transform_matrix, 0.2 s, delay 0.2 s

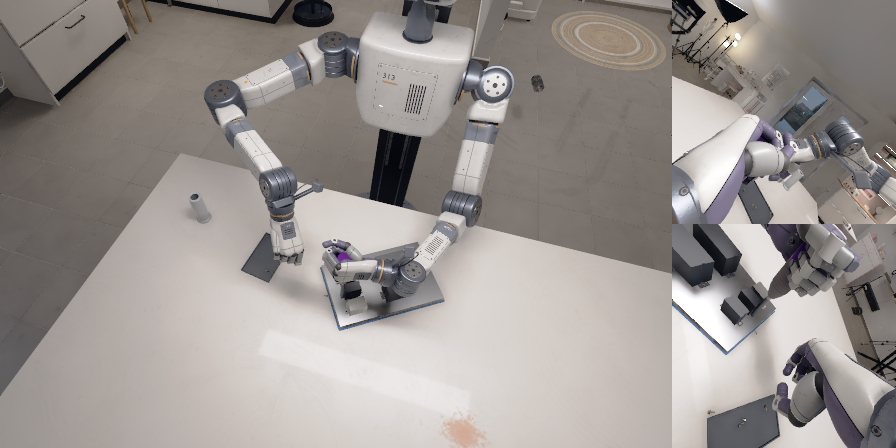R 590 -179 888, -5 -23 -97, 74 65 -19, 4, tips 18 33 106, 18 61 108, 6 43 74, -10 40 66, -21 39 59. L 589 -77 994, -49 -87 4, -86 47 -20, 0, tips 37 -65 102, 20 -36 71, 6 -34 71, -9 -29 69, -21 -28 69. Base. Camera 1045 81 1784, -54 -16 -83, -30 95 2
right matrix: -0.671 0.740 -0.047 0.590 0.727 0.645 -0.235 -0.179 -0.143 -0.192 -0.971 0.888; gripper: 0.004; thumb: 0.018 0.033 0.106; index: 0.018 0.061 0.108; middle: 0.006 0.043 0.074; ring: -0.010 0.040 0.066; little: -0.021 0.039 0.059
left matrix: -0.160 -0.857 -0.490 0.589 0.133 0.473 -0.871 -0.077 0.978 -0.205 0.038 0.994; gripper: 0.000; thumb: 0.037 -0.065 0.102; index: 0.020 -0.036 0.071; middle: 0.006 -0.034 0.071; ring: -0.009 -0.029 0.069; little: -0.021 -0.028 0.069
base: 0.000 0.000 0.000

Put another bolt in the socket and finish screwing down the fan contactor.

right matrix: -0.671 0.740 -0.047 0.590 0.727 0.645 -0.235 -0.179 -0.144 -0.192 -0.971 0.888; gripper: 0.003; thumb: 0.018 0.033 0.107; index: 0.018 0.062 0.108
left matrix: -0.157 -0.859 -0.487 0.592 0.128 0.472 -0.872 -0.079 0.979 -0.200 0.036 0.994; thumb: 0.034 -0.071 0.098; index: 0.021 -0.044 0.055; middle: 0.005 -0.041 0.053; ring: -0.011 -0.041 0.046; little: -0.023 -0.040 0.044
